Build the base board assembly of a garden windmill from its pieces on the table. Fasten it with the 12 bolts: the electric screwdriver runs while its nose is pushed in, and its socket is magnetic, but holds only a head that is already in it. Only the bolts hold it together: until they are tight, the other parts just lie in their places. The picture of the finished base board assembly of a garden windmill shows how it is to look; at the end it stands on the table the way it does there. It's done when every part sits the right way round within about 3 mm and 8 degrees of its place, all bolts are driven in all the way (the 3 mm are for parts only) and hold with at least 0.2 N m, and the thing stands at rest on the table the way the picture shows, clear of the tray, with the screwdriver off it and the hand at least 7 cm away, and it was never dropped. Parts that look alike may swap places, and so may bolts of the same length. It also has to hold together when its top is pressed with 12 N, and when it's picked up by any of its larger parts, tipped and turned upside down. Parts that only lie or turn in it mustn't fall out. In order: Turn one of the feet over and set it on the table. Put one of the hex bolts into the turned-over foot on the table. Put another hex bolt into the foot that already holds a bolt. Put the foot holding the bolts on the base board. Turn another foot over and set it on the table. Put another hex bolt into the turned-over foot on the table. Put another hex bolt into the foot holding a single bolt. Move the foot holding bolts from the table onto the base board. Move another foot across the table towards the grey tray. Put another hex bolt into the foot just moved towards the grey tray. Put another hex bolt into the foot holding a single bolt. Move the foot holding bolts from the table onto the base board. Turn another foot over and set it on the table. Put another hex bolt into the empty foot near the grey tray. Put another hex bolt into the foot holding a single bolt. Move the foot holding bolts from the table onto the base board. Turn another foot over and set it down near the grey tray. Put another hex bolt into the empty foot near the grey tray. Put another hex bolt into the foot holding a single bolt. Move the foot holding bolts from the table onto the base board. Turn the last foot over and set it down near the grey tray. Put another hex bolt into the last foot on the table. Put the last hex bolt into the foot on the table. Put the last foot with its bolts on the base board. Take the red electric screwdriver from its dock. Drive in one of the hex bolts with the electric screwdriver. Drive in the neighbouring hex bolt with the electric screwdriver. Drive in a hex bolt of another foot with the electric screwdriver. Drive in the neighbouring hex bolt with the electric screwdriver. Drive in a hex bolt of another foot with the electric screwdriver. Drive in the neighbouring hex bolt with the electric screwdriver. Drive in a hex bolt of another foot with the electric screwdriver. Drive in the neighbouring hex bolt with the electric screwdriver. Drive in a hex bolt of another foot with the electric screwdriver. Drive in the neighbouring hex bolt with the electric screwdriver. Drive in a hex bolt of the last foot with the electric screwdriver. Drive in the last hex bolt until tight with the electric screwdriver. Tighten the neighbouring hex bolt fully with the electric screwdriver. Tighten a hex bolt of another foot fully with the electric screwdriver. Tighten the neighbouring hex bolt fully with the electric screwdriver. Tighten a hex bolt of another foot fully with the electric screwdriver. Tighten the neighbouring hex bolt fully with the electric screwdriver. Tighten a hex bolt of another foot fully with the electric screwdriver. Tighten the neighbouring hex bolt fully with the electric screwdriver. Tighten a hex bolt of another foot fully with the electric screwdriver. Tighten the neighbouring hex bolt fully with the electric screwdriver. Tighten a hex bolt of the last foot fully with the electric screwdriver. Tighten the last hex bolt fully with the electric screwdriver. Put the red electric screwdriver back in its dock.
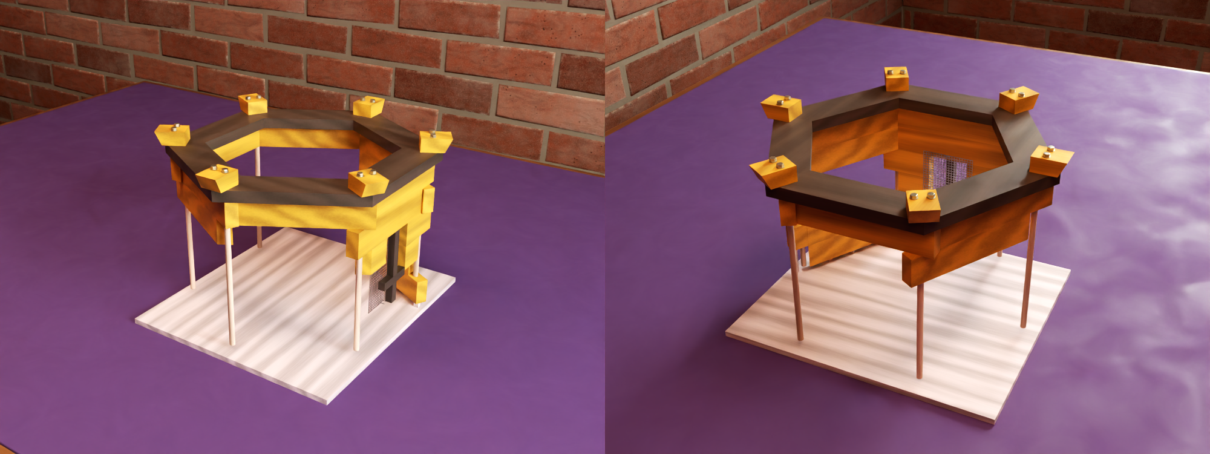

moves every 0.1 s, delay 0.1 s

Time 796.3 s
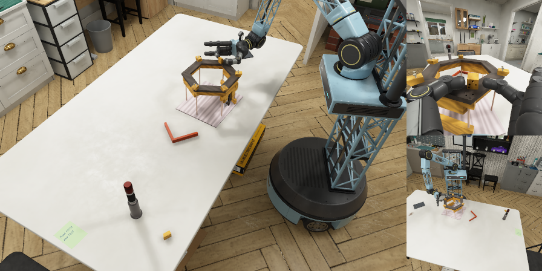C547 R524732603425502433433501575034t500470657i530624657m500527660r470624658e609620638

hold
hold
hold
Ri500502498
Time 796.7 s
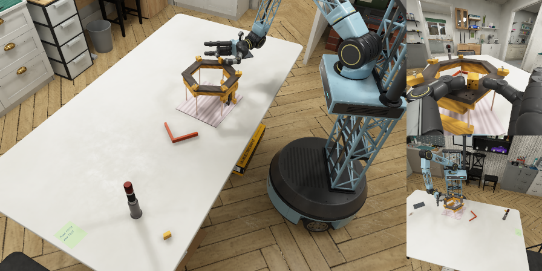C547 R524732603425502433433501575034t500470657i530623659m500527660r470624657e609620638

hold
hold
Ri500503497
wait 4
Rm500501500
R500496500502500499500t500499500
R500492499505500496500
R500488498509500491500e510464476
R500487498514500485500e521453470
